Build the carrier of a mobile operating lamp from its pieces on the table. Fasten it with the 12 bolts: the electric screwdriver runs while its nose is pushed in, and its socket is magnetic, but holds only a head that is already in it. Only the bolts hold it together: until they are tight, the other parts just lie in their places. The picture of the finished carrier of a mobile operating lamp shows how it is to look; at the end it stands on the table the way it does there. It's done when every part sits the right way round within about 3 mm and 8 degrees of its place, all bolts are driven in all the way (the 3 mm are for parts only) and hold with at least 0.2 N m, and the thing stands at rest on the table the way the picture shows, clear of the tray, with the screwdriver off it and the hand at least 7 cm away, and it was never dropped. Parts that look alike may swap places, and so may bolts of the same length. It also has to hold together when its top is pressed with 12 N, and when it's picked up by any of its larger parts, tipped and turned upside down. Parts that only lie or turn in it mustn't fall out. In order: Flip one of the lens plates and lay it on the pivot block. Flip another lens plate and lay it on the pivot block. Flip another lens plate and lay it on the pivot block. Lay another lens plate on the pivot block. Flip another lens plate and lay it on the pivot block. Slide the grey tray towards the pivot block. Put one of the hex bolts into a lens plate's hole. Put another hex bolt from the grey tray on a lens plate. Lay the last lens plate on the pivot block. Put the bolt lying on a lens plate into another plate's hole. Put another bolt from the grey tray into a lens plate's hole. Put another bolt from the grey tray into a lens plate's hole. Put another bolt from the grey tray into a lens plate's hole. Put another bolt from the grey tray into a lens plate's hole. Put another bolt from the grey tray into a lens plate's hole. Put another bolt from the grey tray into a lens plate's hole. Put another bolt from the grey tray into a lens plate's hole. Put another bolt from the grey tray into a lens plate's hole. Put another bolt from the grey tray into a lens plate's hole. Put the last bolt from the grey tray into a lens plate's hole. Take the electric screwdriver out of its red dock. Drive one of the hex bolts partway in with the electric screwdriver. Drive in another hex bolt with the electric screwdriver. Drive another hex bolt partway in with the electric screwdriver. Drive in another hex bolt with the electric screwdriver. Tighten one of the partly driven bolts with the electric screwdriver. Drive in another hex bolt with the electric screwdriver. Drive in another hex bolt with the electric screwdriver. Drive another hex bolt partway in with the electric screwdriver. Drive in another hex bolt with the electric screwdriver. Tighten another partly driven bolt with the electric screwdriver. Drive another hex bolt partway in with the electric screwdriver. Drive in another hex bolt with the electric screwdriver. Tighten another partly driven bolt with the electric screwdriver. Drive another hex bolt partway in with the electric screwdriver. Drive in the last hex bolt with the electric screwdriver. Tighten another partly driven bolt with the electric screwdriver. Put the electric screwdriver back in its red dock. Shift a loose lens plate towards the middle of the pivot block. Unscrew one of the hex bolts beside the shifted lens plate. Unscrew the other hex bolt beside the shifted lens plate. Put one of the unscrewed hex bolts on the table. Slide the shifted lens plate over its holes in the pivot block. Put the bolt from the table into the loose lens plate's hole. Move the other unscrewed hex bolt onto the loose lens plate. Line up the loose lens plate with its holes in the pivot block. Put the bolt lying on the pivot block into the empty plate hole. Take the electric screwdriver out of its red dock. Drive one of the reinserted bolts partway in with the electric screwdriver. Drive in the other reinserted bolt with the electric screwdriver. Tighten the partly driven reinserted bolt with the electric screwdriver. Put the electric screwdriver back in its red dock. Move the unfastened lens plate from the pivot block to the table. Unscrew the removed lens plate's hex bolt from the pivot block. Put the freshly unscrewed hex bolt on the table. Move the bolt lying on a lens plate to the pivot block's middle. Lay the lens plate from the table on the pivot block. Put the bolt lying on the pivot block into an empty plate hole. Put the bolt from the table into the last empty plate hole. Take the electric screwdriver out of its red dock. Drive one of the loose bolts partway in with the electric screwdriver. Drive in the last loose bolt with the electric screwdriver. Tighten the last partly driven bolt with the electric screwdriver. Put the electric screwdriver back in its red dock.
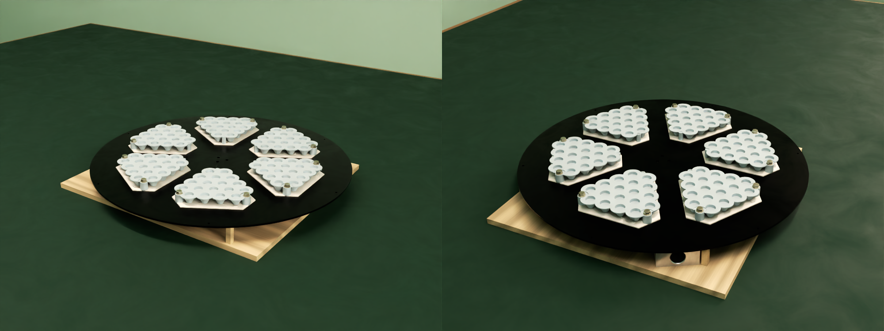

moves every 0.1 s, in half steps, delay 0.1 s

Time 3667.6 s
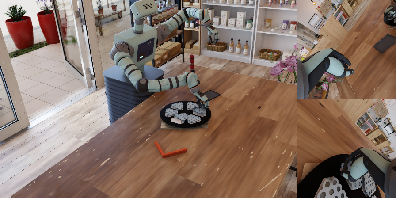C529 R568744650499600501574501432000t514532590i516546592m505537555e476701653 L606680766500600502433499574010t513473605i518449605m503450605e567647855

R497502503500446500500i503486491m500501499
R499502501500448500500t503513492i503485490m500501499
R500502503500448500500t503514492m500501498
R499502501501448499500t503514491
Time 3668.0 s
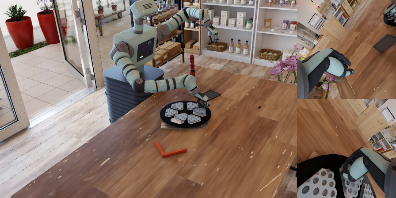C529 R567744650499600500594501467000t515532590i516546592m505538554e473699650 L605680766500600502433499574010t513473605i518449605m503450605e567647855

R500502503501448499500
R499502501500448500500
R499500501500448500500
R497500503500448500500
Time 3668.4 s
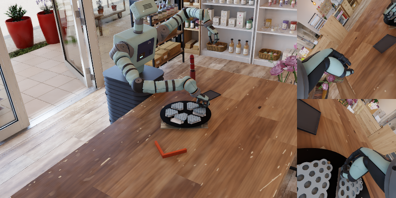C529 R567745650499600500600501505000t515532590i516545592m505538553e473698650 L606680767500600502433499574010t513473605i518449605m503450605e567647855

R497500503500448500500
R499500501500450500500
R499500501500460500500
R499498499500472500500t500513493i502488492
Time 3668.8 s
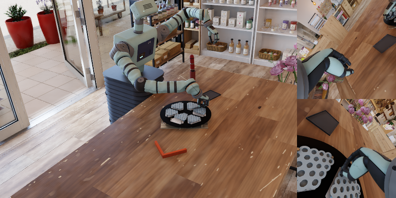C529 R567745651498600499592502540000t516534589i516542590m505538553e477698652 L606680767500600501433499574010t513473605i518449605m503450605e567647855

R499498499500484500500
hold
hold
hold
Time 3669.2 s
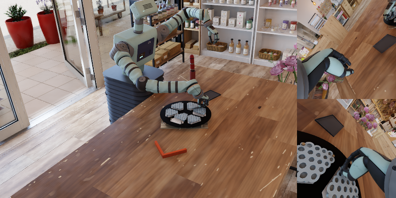C529 R567745650498600499589502546000t517535589i517542590m505538553e479698653 L606680767500600501433499574010t513473605i518449605m503450605e567647855

hold
Ri502488491
hold
Rt500511494i502490493m500500501
Rt499502498i500499498m500499504
Rt498493501i498509501m500498507
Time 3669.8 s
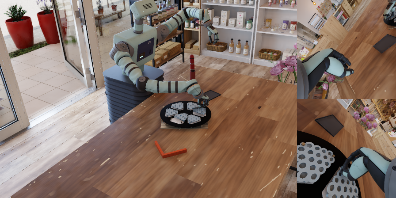C529 R567745650498600499589502546000t516535589i516542590m505538553e479698653 L606680767500600501433499574010t513473605i518449605m503450605e567647855

Rt498490502i498512501m500499505
hold
Rt498492502m500500502
hold
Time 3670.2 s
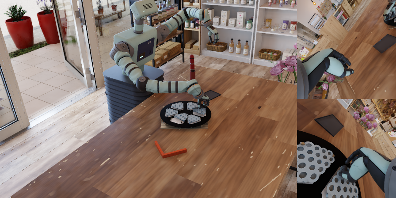C529 R567745650498600499589502546005t515527590i515553591m505537559e479698653 L606680766500600502433499574010t513473605i518449605m503450605e567647855

Rm500500503
hold
hold
R497498500
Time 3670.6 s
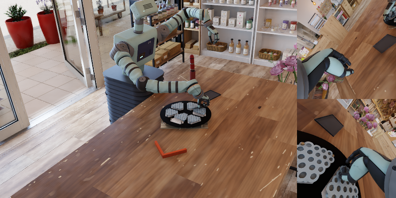C529 R567745650498600499589502546008t515524591i515554591m505536562e479698653 L606680767500600502433499574010t513473605i518449605m503450605e567647855

R499494499
hold
R497494500t500500499
Rt500501499
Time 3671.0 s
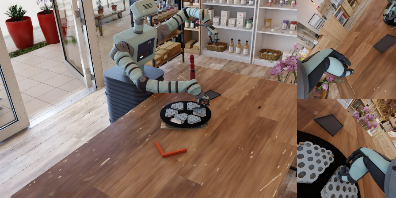C529 R567744650498600499589502546010t514523591i515554591m505536562e479697653 L606680766500600502433499574010t513473605i518449605m503450605e567647855

Rt500502499
hold
Rt500501500
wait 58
R497496500500506500500
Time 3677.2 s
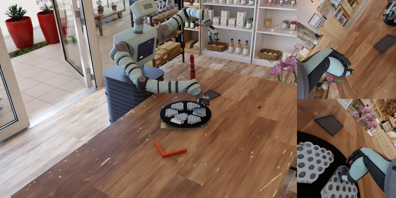C529 R567744650498600499589502546008t514525590i515554591m505536562e479697653 L606680766500600502433499574010t513473605i518449605m503450605e567647855

R497496500500518500500
R497496500500534500500
R496496499500548500500
R494496497501556499500
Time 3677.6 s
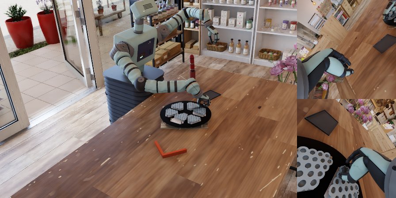C529 R567744650498600500597502523008t514525590i515554591m505536562e475697651 L606680766500600502433499574010t513473605i518449605m503450605e567647855

R496494499501560499500
R497496500500554500500
R496496499499542499500
R497496500499528499500
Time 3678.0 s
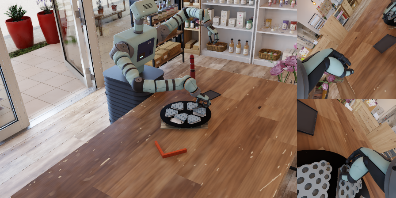C529 R567744650499600500599501484008t514525590i515554591m505536562e472697649 L606680766500600502433499574010t513473605i518449605m503450605e567647855

R497498500500514500500
hold
hold
hold
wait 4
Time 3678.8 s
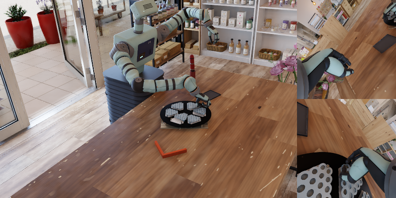C529 R567744650499600501598501478008t514525590i515554591m505536562e472697649 L606680766500600502433499574010t513473605i518449605m503450605e567647855

hold
hold
hold
hold
hold
R499498499
hold
R497498500
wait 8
R497498503
R497500503
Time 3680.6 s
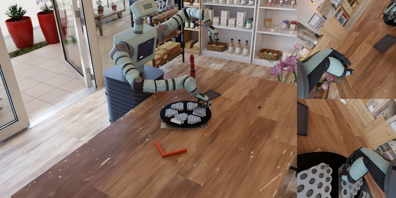C529 R567744650499600501598501478008t514525590i515554591m505536562e472697649 L606680766500600502433499574010t513473605i518449605m503450605e567647855

hold
R497500500
R497498500t500501500i500498500
Ri500499500
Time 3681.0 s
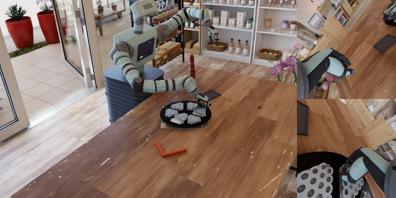C529 R567745650499600501598501478008t514525590i515554591m505536562e472698649 L606680766500600502433499574010t513473605i518449605m503450605e567647855

Rt500503499i500497499m500500498
Rt501504498i501496498m500500497
hold
Rt500503499m500500497
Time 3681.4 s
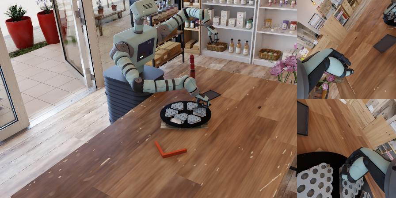C529 R567745650499600501598501478002t515528589i515550590m506536560e472698649 L606680766500600502433499574010t513473605i518449605m503450605e567647855

Rt500502500i500498500m500500497
Rt500502500
Rt500501501m500500497
Rt500502500i500498500
Rt500502500i500498500m500500498
